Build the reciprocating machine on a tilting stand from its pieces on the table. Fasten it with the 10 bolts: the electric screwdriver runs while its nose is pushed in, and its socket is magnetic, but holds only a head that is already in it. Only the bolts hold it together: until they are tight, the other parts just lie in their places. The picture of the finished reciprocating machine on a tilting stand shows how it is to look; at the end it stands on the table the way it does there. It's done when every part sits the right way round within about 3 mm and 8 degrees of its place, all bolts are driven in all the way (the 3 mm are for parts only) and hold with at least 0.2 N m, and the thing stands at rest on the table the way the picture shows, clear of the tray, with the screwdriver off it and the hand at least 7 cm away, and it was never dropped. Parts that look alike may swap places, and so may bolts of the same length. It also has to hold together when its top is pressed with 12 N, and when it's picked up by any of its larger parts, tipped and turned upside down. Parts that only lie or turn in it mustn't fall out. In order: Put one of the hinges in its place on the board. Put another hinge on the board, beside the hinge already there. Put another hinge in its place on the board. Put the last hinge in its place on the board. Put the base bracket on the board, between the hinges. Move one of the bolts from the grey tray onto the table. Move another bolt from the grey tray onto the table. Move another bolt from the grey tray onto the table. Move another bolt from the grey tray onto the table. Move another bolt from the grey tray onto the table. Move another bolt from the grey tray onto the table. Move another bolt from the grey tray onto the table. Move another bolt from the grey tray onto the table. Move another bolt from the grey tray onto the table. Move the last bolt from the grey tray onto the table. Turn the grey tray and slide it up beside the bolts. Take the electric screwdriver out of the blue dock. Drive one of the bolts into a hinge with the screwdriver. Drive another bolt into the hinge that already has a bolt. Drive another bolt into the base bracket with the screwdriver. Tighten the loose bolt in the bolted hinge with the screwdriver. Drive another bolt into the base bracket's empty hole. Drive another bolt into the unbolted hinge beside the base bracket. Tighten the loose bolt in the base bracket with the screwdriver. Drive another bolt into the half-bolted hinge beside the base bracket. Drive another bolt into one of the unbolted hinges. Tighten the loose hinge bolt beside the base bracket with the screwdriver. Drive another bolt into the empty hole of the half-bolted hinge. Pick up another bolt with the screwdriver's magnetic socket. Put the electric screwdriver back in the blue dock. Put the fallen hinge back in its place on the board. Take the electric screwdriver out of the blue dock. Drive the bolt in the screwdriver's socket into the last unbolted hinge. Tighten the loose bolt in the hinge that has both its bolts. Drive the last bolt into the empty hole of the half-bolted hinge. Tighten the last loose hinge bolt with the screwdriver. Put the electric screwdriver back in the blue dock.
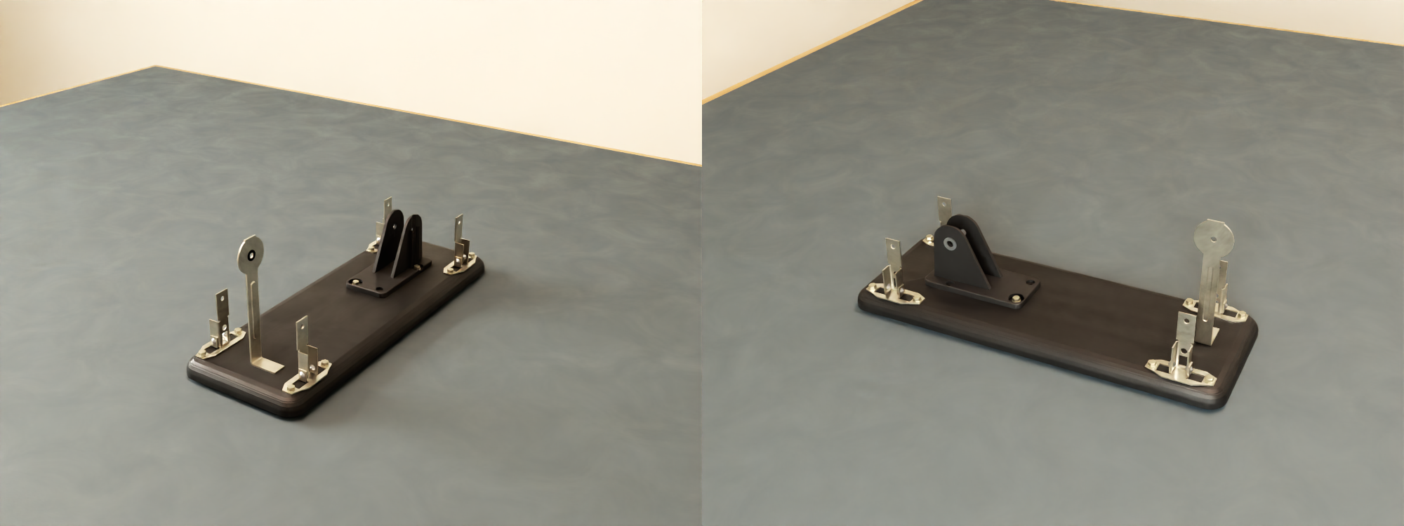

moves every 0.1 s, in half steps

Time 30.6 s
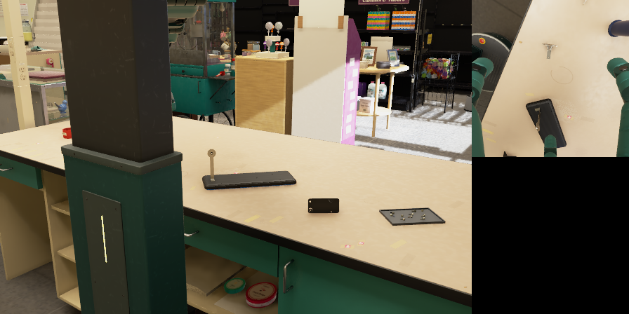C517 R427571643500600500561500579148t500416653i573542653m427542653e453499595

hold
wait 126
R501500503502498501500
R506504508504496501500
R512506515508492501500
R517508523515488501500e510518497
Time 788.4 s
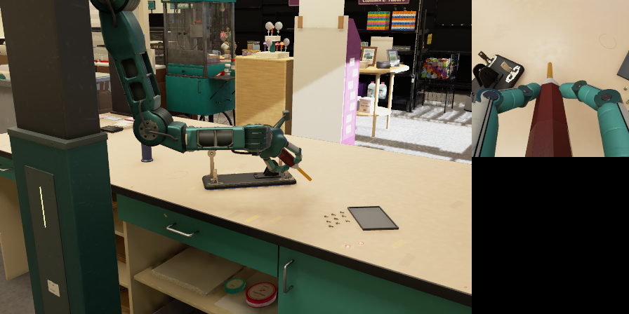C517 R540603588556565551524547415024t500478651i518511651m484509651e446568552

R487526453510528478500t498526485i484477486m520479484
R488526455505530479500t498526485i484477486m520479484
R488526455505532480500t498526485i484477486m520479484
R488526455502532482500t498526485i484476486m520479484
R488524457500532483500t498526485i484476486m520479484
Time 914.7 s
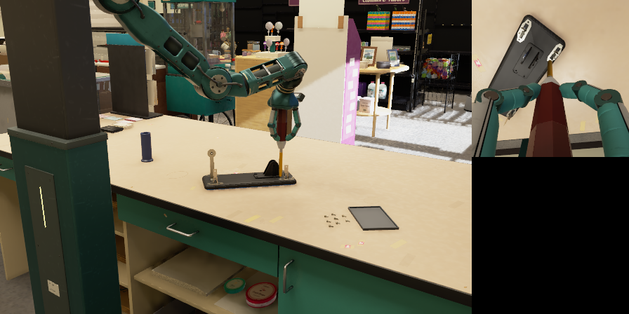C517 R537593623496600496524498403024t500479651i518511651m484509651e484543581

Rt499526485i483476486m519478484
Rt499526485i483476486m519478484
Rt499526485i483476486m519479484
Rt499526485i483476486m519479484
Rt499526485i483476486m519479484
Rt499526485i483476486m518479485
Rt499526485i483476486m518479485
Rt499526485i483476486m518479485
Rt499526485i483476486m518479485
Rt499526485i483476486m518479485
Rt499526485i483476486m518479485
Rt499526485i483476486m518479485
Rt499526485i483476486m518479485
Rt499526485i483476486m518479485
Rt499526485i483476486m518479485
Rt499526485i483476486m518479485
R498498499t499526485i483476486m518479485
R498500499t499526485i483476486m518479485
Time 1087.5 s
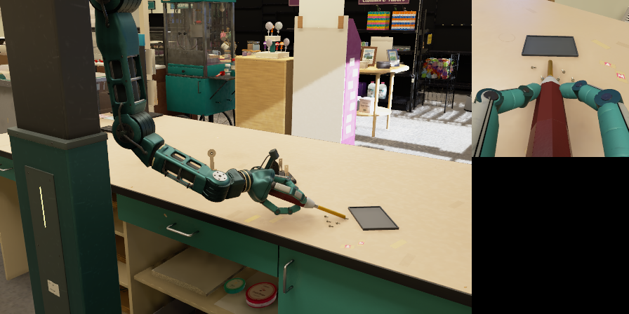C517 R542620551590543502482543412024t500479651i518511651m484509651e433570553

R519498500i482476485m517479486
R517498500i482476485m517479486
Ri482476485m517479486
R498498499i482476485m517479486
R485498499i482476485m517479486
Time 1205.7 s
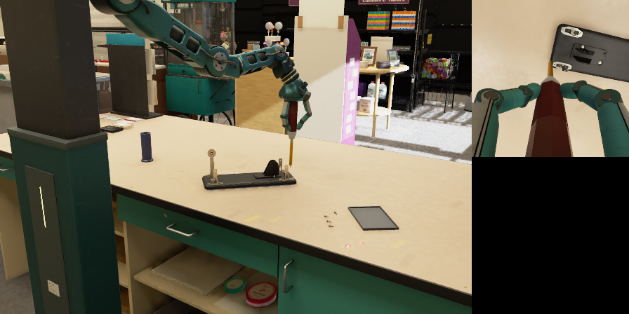C517 R548589645498600504401497516024t500478651i518511651m484509651e482530602

Ri481476485m517479486
Ri481476485m517479486
Ri481476485m517479486
Ri481476485m517479486
Ri481476485m517479486
Ri481476485m517479486
R496498501i481476485m517479486
R483500507499500497500i481476485m517479486
R473506512t499526485i481476485m517479486
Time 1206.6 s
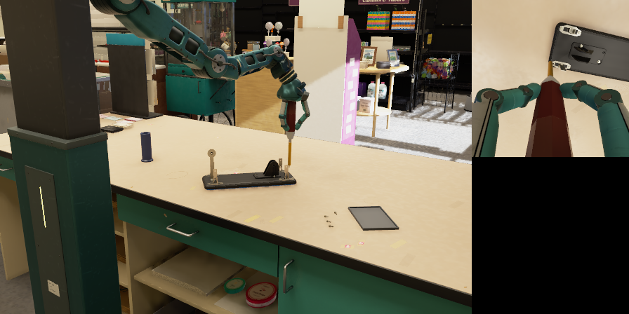C517 R546590646499600503401498516024t500478651i518511651m484509651e481532603

R477512511499500497500i481476485m517479486
R487514506499500497500i481476485m517479486
Ri481476485m517479486
Ri481476485m517479486
Ri481476485m517479486
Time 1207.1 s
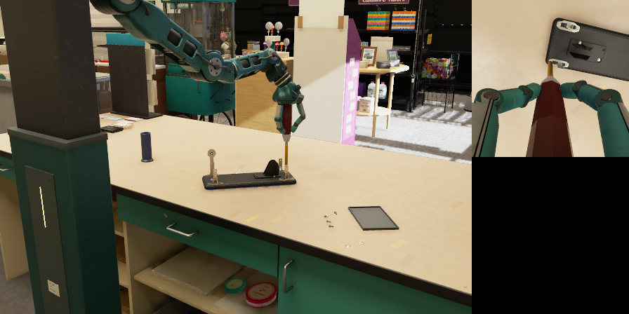C517 R544592647500600503401500516024t500479651i518511651m484509651e478534603

Ri481476485m517479486
Ri481476485m517479486
Ri481476485m517479486
R500498500i481476485m517479486
Ri481476485m517479486
Ri481476485m517479486
Ri481476485m517479486
Ri481476485m517479486
Ri481476485m517479486
Ri481476485m517479486
Ri481476485m517479486
Ri481476485m517479486
Ri481476485m517479486
Ri481476485m517479486
Ri481476485m517479486
Ri481476485m517479486
Ri481476485m517479486
Ri481476485m517479486
Ri481476485m517479486
R497498501i481476485m517479486
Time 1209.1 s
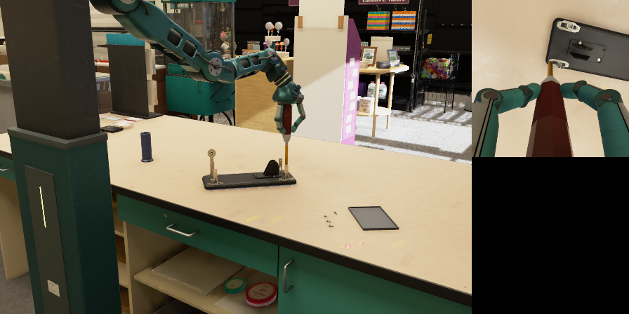C517 R544592647500600503401500516024t500479651i518511651m484509651e478534603

Ri481476485m517479486
R496500501i481476485m517479486
Ri481476485m517479486
R498502499i481476485m517479486
R500502500i481476485m517479486
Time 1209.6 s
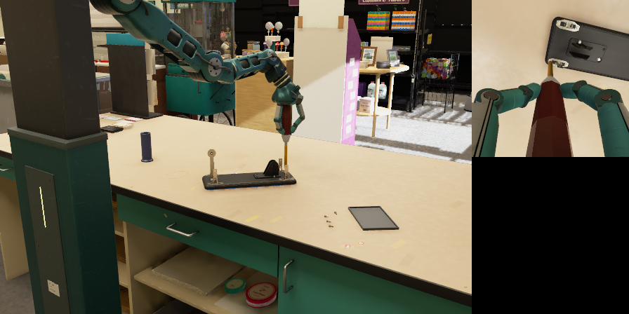C517 R543593647500600503401500516024t500479651i518511651m484509651e478534603

R500504500i481476485m517479486
R500506500i481476485m517479486
R500502500i481476485m517479486
Ri481476485m517479486
Ri481476485m517479486
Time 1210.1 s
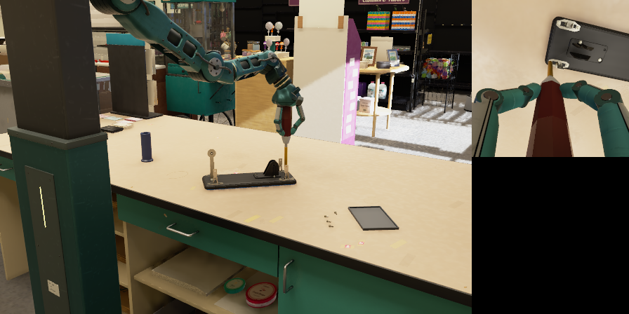C517 R543594647500600503401500516024t500479651i518511651m484509651e478534603

Rt499526486i481476485m517479486
R500498500t499526486i481476485m517479486
Ri481476485m517479486
Ri481476485m517479486
Ri481476485m517479486
Ri481476485m517479486
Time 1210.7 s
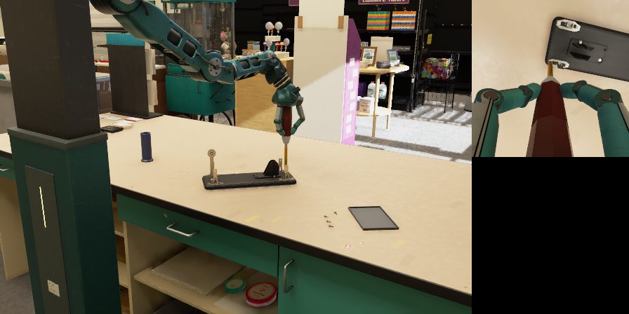C517 R543594647500600503401500516024t500479651i518511651m484509651e478534603

Ri481476485m517479486
Ri481476485m517479486
Ri481476485m517479486
R500496500i481476485m517479486
Ri481476485m517479486
Ri481476485m517479486
Ri481476485m517479486
R498500499i481476485m517479486
R498502499i481476485m517479486
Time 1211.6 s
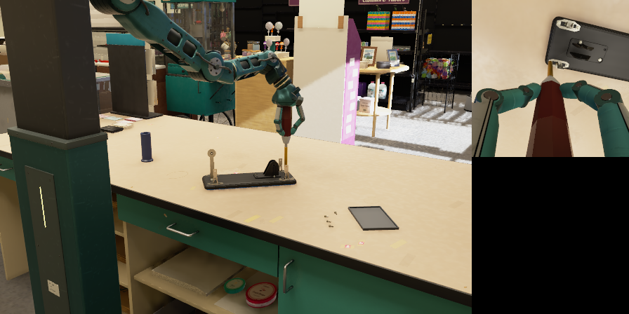C517 R543594647500600503401500516024t500479651i518511651m484509651e478534603

R500504500i481476485m517479486
R500506500i481476485m517479486
Ri481476485m517479486
Ri481476485m517479486
Ri481476484m517479486
Ri481476484m517479486
Ri481476485m517479486
Ri481476485m517479486
Ri481476485m517479486
Ri481476485m517479486
Ri481476485m517479486
Ri481476485m517479486
R498506499i481476485m517479486
R498508499i481476485m517479486
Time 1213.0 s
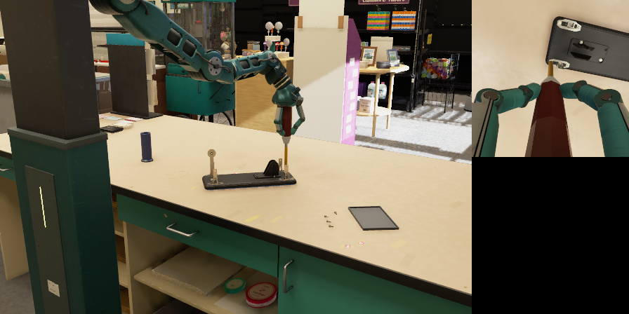C517 R543594647501600503401500516024t500479651i518511651m484509651e478534603

R498510499i482476485m517479486
R498510499i482476485m517479486
R499510497i482476485m517479486
Ri482476485m517479486
Ri482476485m517479486
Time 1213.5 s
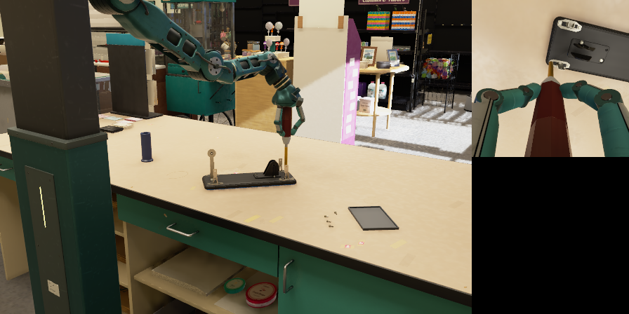C517 R544595647501600503401500516024t500479651i518511651m484509651e478534603

Ri482476485m517479486
Ri482476485m517479486
Ri482476485m517479486
Ri482476485m517479486
R500508500i482476485m517479486
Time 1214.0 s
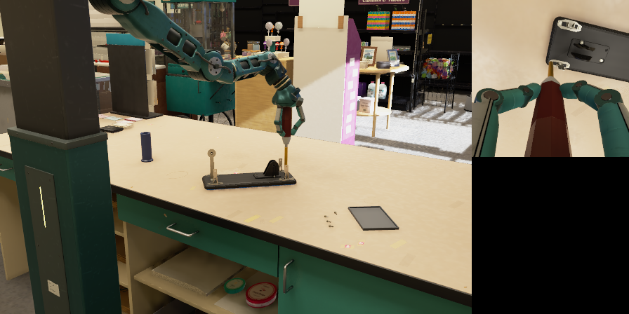C517 R544595647501600503401500516024t500479651i518511651m484509651e478534603

Ri482476485m517479486
Ri482476485m517479486
R498508499t499526485i482476485m517479486
Rt499526485i482476485m517479486
Ri482476485m517479486
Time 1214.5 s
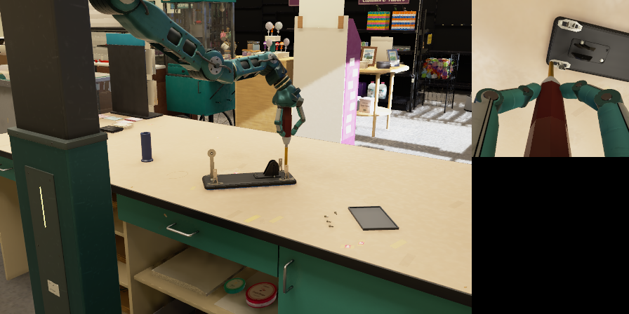C517 R544595647501600503401500516024t500479651i518511651m484509651e478533604

R496506499i482476485m517479486
Ri482476485m517479486
R498504499i482476485m517479486
R498502499i482476485m517479486
R498500499i482476485m517479486
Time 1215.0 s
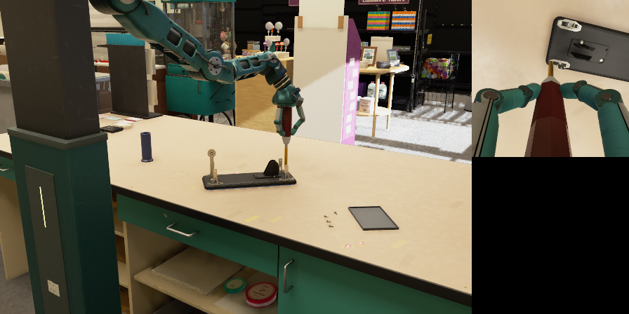C517 R543595647501600503401500516024t500479651i518511651m484509651e478534603

Ri482476485m517479486
Ri482476485m517479486
Ri482476485m517479486
Ri482476485m517479486
Ri482476485m517479486
Ri482476485m517479486
Ri482476485m517479486
Ri482476485m517479486
Ri482476485m517479486
Ri482476485m517479486
Ri482476485m517479486
Ri482476485m517479486
Ri482476485m517479486
Ri482476485m517479486
Ri482476485m517479486
Ri482476485m517479486
Ri482476485m517479486
Ri482476485m517479486
Ri482476485m517479486
Ri482476485m517479486
Ri482476485m517479486
Ri482476485m517479486
Ri482476485m517479486
Ri482476485m517479486
Ri482476485m517479486
Ri482476485m517479486
Ri482476485m517479486
Ri482476485m517479486
Ri482476485m517479486
Ri482476485m517479486
Ri482476485m517479486
Ri482476485m517479486
Ri482476485m517479486
Ri482476485m517479486
Ri482476485m517479486
Ri482476485m517479486
Ri482476485m517479486
Ri482476485m517479486
Ri482476485m517479486
Rt499526485i482476485m517479486
Rt499526485i482476485m517479486
Ri482476485m517479486
Ri482476485m517479486
Ri482476485m517479486
Ri482476485m517479486
Ri482476485m517479486
Ri482476485m517479486
R500504500i482476485m517479486
R500508500i482476485m517479486
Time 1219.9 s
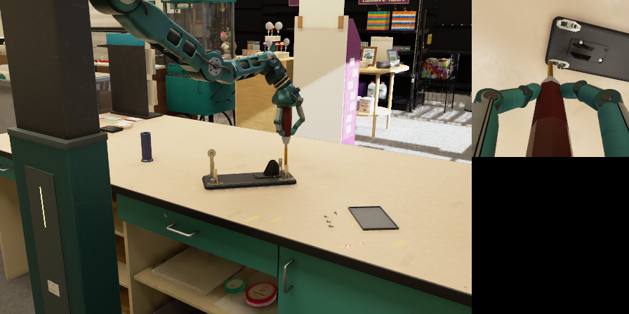C517 R543595647500600503401500516024t500479651i518511651m484509651e478534603

R500510500i482476485m517479486
R500510500i482476485m517479486
Ri482476485m517479486
R500508500i482476485m517479486
R500510500i482476485m517479486
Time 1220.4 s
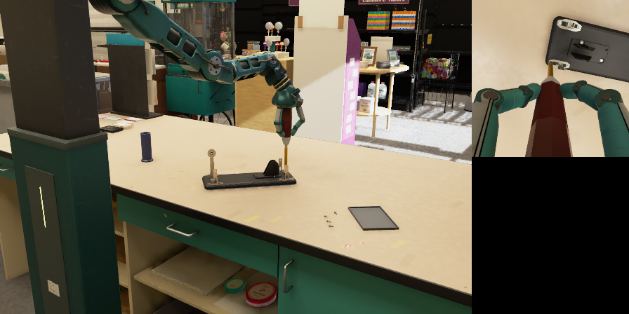C517 R543595647501600503401500516024t500479651i518511651m484509651e478534603

Ri482476485m517479486
R498510499i482476485m517479486
Ri482476485m517479486
R500512500i482476485m517479486
Ri482476485m517479486
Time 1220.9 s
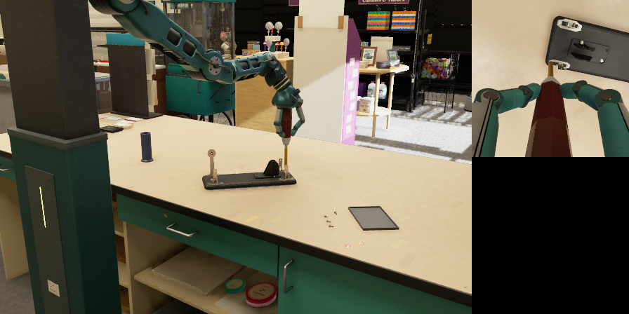C517 R543596647501600503401500516024t500479651i518511651m484509651e478533604

Ri482476485m517479486
R498510499t499526486i482476486m517479487
Rt499526486i482476486m517479487
Ri482476485m517479486
Rt499526485i482476485m517479486
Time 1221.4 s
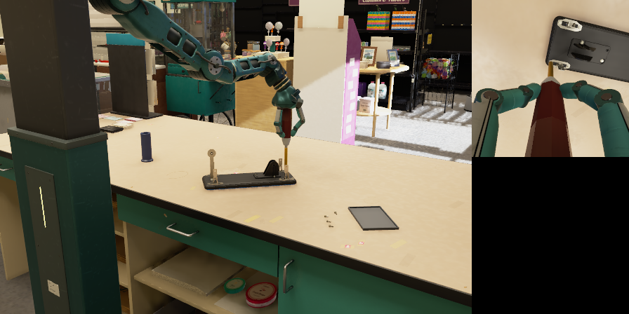C517 R543596647501600503401500516024t500479651i518511651m484509651e478533604

Rt499526485i482476485m517479486
Ri482476485m517479486
Ri482476485m517479486
Ri482476486m517479487
Ri482476486m517479487
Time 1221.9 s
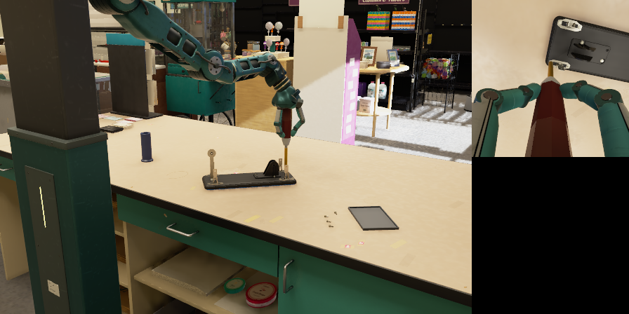C517 R543596647501600503401500516024t500479651i518511651m484509651e478533604

Ri482476485m517479486
Ri482476485m517479486
Ri482476485m517479486
Ri482476485m517479486
Ri482476485m517479486
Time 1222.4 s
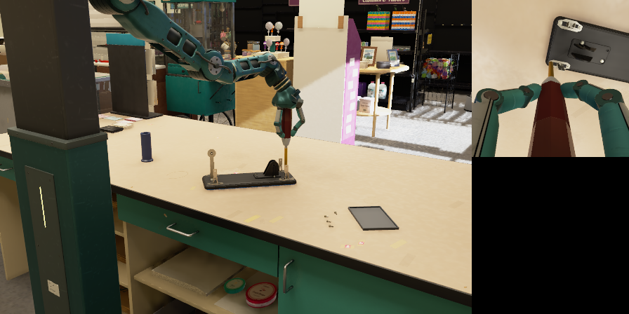C517 R543596647501600503401500515024t500482649i521512651m485509651e478533604

Rt499524486i477474484m517480487
Rt499523486i476474483m517480487
Rt499524486i476474483m517480487
Rt499522487i475474483m518480487
Ri475474482m518481486
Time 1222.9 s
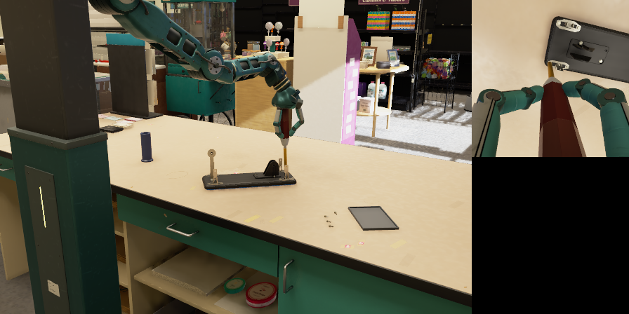C517 R543596647500600502401500516023t500483649i522513651m485509651e478533604

Ri475474482m518481487
Ri475474482m518481487
Ri474474482m518481487
Ri474473481m518481486
Ri474473481m518482486
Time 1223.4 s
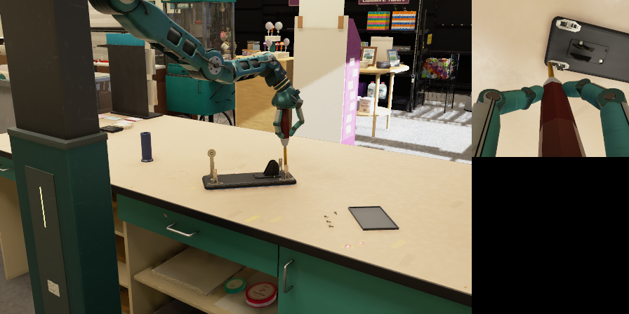C517 R543596647500600502401500516023t500483649i522513651m485509651e478533604

Rt500522488i474473481m518482487
Ri473473481m519482487
Ri473473481m519482487
Ri473473480m519482486
Ri473473480m519482486
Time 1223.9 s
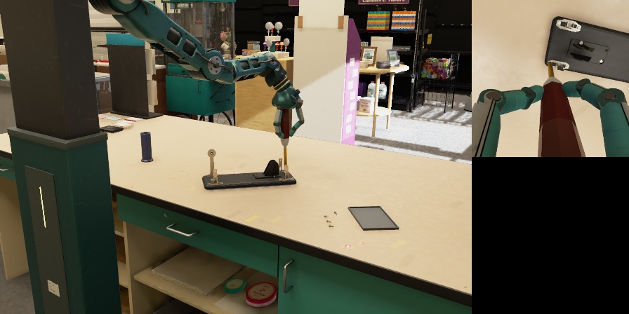C517 R543596647500600502401500516023t500483650i522513651m485509651e478533604

Ri472473479m519483486
Ri472473479m519483486
Ri472473479m520483486
Ri472473479m520483486
Rt500521488i471473479m520483486
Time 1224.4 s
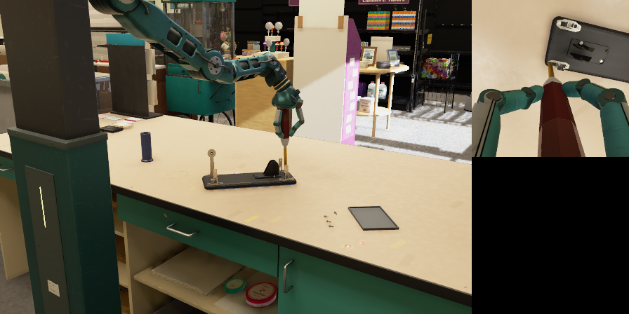C517 R543596647500600503401500516023t500483650i522513651m485509651e478533604

Ri471473479m520484486
Ri471473478m520484486
Rt500522487i471473478m520484486
Ri470473478m520484486
Rt500521488i470473478m521484486
Ri470473478m521484486
Ri470473478m521485486
Ri470473478m521485486
Ri470473478m521485486
Ri470473478m521485486
Ri470473477m522485485
Ri470474477m522486485
Ri470474477m522486485
Ri470474477m522486485
Ri470474477m522486485
Ri470474477
R500498500i470474477
R500476500i470474477
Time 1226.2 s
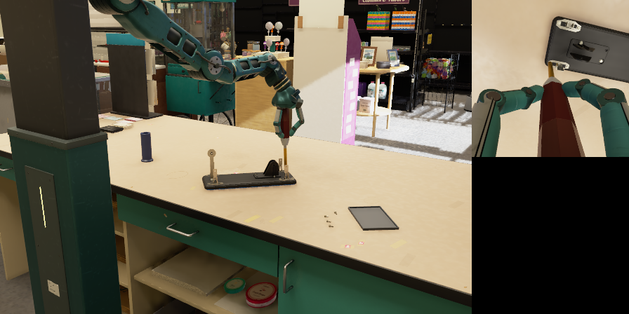C517 R543596647500600503401500516023t500483650i522512651m485509651e478534604

R502448501t500521489i469474477
R503410503t500520489i469474477m523487485
R498406495504504501500i469474476m523487485
R495432485512514508500i469474476m523488485
R496462475519522513500i469474476m523488485
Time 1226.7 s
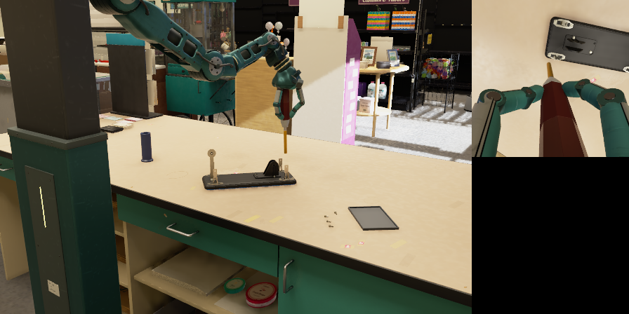C517 R543579646498600506402497520023t500483650i522513651m485509651e479534603

R498484470523526514500i469474476m524488485
R496496469523528514500i469474476m524488485
R494500468523528514500i469474476m524489485
R492498468523528514500t501520489i469474476m524489485
R492498468523528514500i468474476m524489485
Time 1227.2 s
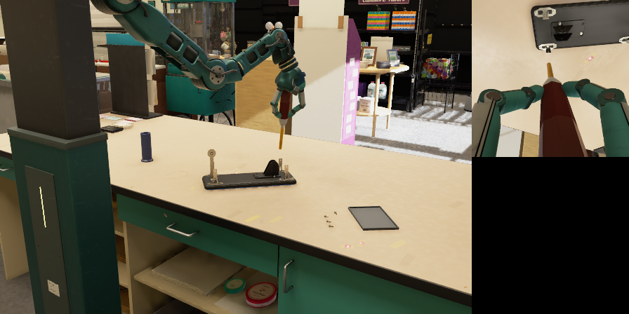C517 R541577639490595529412478542023t500483650i522513651m485509651e481539593

R494498470522528516500i468474476m524489485
R494500470522526516500t501519490i468475476m524490485
R494500468521526514500t501519490i468475476m525490485
R492500468521528514500t501519490i468475476m525490485
R494498470521530514500t501519490i468475476m525491486
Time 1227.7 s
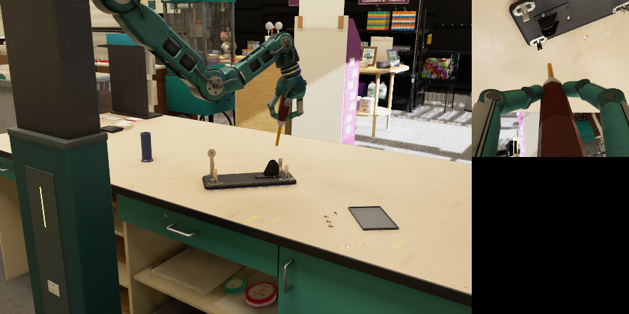C517 R539577631488586550429457556024t500482650i522512651m485509651e480545583

R492500469520530516500t501519490i468475476m525491486
R493500472520528516500t501519490i468475476m525491486
R493498472521528514500t501519490i468475476m525491486
R492500469521530514500t501519490i468475476m525492486
R492500469520530516500t501519490i468475475m525492485
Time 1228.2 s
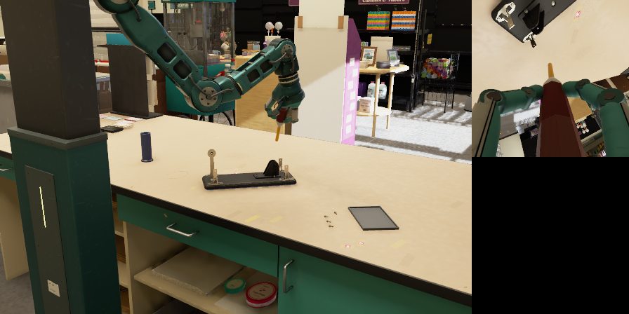C517 R538577624494573568453438562024t500482650i522512651m485509651e477551574

R492498469518528515500t501519490i468475475m525492485
R491498471519528513500t501519490i468475475m525492485
R491500471521530514500t501519490i468475475m525493485
R491500471520530516500t501519490i468476475m525493485
R491500471520528516500t501518490i467476475m525493485
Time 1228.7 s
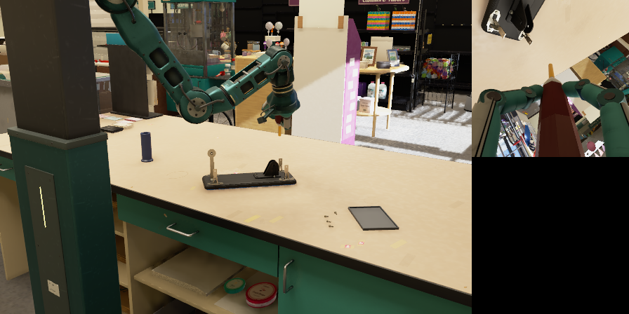C517 R536576617506559581479422559024t500482650i522512651m485509651e471557566

R491500471518528515500t501518490i467476475m525493486
R491500471518530515500t501518490i467476475m525494486
R493500472520530516500t501518490i467476475m525494486
R490502473520528516500t501518490i467476475m525494486
R490502473518528515500t501518491i467476475m525494486
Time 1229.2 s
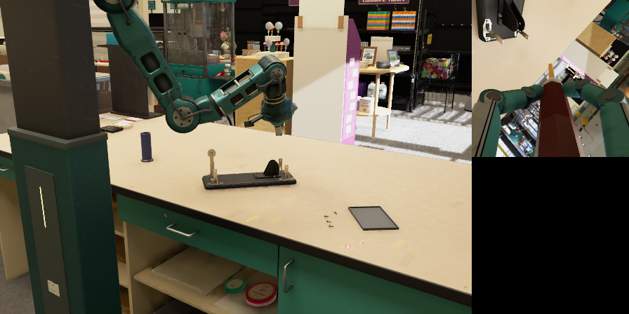C517 R534577610522546586506411546024t500482650i522512651m485509651e463562560

R492500474518528515500t501518491i467476475m526495486
R492498474520528516500t501518491i467476475m526495486
R490500473520530516500t501518491i467476475m526495486
R490500473520530516500t501518491i467476475m526495486
R490500475520528516500t501518491i467476475m526496486
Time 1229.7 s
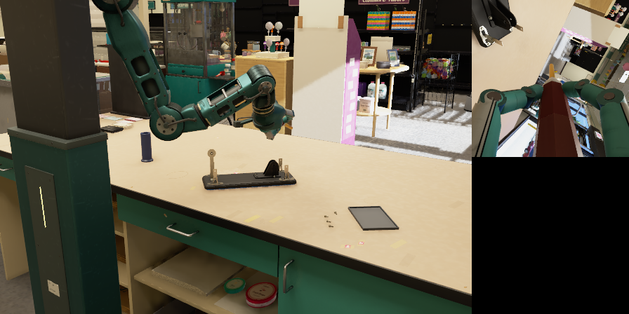C517 R533577602540535585529408524024t500482651i521512651m485509651e454566556

R492500476520528516500t501518490i467476475m526496486
R492500474520528516500t501518491i467477475m526496487
R492500476520528516500t501517491i467477475m526496487
R490500475520526516500t501517491i467477475m526496487
R490498475522526516500t501517491i467477475m526497486
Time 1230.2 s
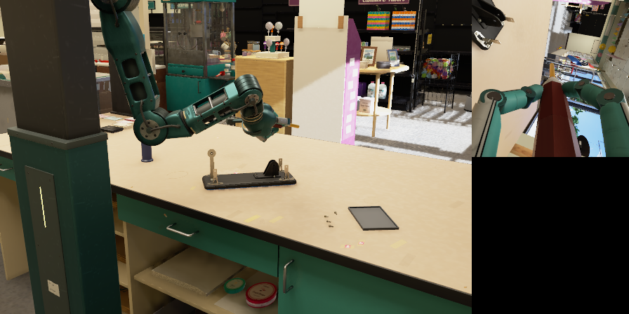C517 R531577596557527578546411498024t500482651i521512651m485509651e445568554

R490498475522528516500t501517491i467477475m526497486
R492500476522528516500t501517491i467477475m526497486
R492498476522526516500t501517491i467477475m526497486
R492498474522526516500t501517491i467477475m526497486
R492498476520528516500t501517491i467477475m527497486
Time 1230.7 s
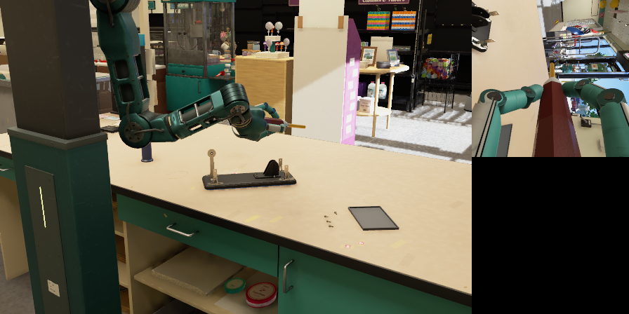C517 R530576589570523568554421471024t500482651i521512651m485509651e436570554

R492498476522528516500t501517491i467477475m527498486
R492498476522526516500t501516491i467477475m527498486
R492500474524524517500t502516491i467477475m527498486
R492498474524524515500t502516492i467478475m527498486
R492500474524524515500t502516492i466478475m527498486
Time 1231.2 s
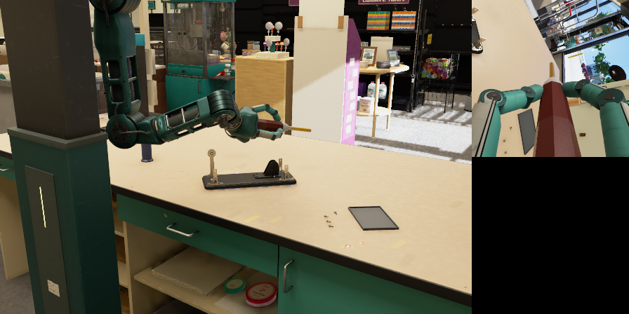C517 R528576582581522553555439442024t500482651i521512651m485509651e428570555

R492500476524524515500t502516492i466478475m527499486
R490500475526524516500t502516492i466478475m527499486
R490498473526526516500t502516492i466478475m527499486
R492496474524526515500t502516492i466478475m527499486
R494498475524524515500t502516492i466478475m527499486
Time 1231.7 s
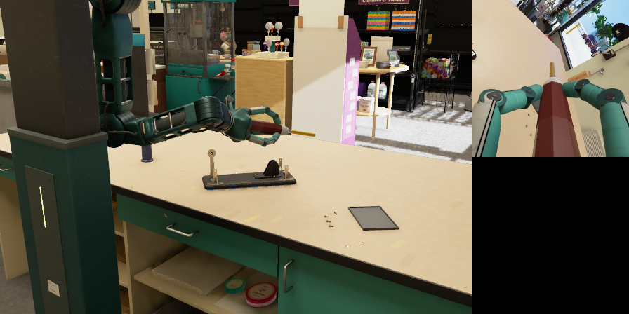C517 R526576575589524539545463419024t500482651i521512651m484509651e421570557

R494498475524524515500t502515492i466478475m527499486
R492498474527524514500t502515492i466478475m527499486
R492498474528522512500t502515492i466478475m527499486
R492498474528522512500t502515492i466478475m527499486
R492498474529522513500t502515492i466479475m527499486
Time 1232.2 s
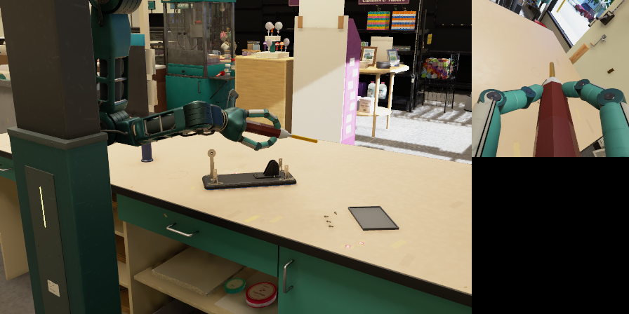C517 R525576567592529525528493404024t500482651i521512651m484509651e416569560

R492498474530522511500t502515492i466479475m527498486
R492498474530520511500t502515493i466479475m527498486
R494498475530520511500t502515493i466479475m527498486
R494500475530520511500t502515493i466479475m527498486
R493500472530520511500t502515492i466479475m527498486
